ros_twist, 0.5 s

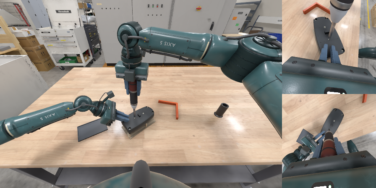R 455 31 1011, 1 1 -100, -17 -99 -1, 34. L 443 75 851, 13 -76 -63, -99 -17 0, 12. Base. Head 0 39. Camera 114 0 1273, 78 0 -63, 0 -100 0

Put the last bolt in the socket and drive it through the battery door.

right_twist: {linear: {x: -0.006, y: 0.001, z: 0.001}, angular: {x: 0.00, y: 0.00, z: 0.00}}
right_gripper: {position: 0.000}
left_twist: {linear: {x: 0.000, y: 0.000, z: 0.000}, angular: {x: 0.00, y: 0.00, z: 0.00}}
left_gripper: {position: 0.012}
cmd_vel: {linear: {x: 0.000, y: 0.000}, angular: {z: 0.000}}
head: {pan: 0.00, tilt: 0.00}
